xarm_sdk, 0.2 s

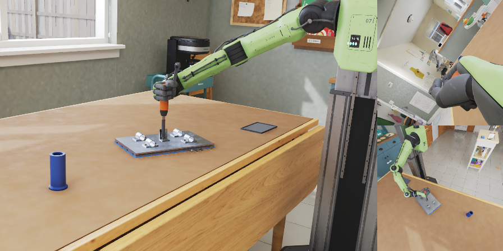R 442 -483 203, 40 92 4, 92 -40 -1, 0, tips 35 64 102, 20 38 68, 5 37 67, -10 34 61. Base. Camera 1621 366 466, -80 -54 -25, -57 82 5
arm.set_servo_cartesian([442.1, -483.0, 202.8, -18.9, -87.7, -94.6])
arm.set_gripper_position(0)
arm.move_thumb(35.0, 64.4, 102.1)
arm.move_index(20.0, 38.0, 67.7)
arm.move_middle(5.4, 37.2, 66.9)
arm.move_ring(-9.5, 34.4, 61.0)
base.move(0.0, 0.0, 0.0)

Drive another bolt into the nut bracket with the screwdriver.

arm.set_servo_cartesian([443.0, -482.4, 199.9, -19.3, -87.7, -95.0])
arm.move_thumb(34.0, 65.1, 102.1)
arm.move_index(21.5, 46.9, 56.8)
arm.move_middle(5.5, 46.4, 56.1)
arm.move_ring(-9.7, 42.4, 54.1)
base.move(-0.2, 0.0, 0.0)
